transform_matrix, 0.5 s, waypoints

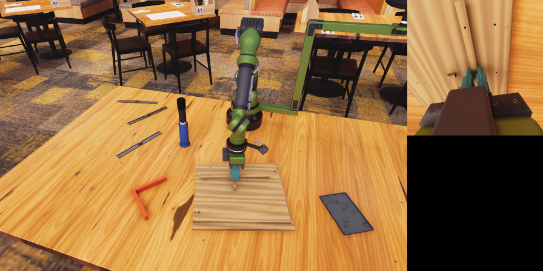R 391 44 32, 0 0 -100, -96 -29 0, 13. Camera 1059 164 720, -75 -26 -60, -31 95 -2
matrix: 0.292 -0.956 0.001 0.391 -0.956 -0.292 0.000 0.044 0.000 -0.001 -1.000 0.032; gripper: 0.013

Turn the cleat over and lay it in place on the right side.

matrix: 0.184 -0.983 0.002 0.397 -0.983 -0.184 0.000 0.036 0.000 -0.002 -1.000 0.058; gripper: 0.000
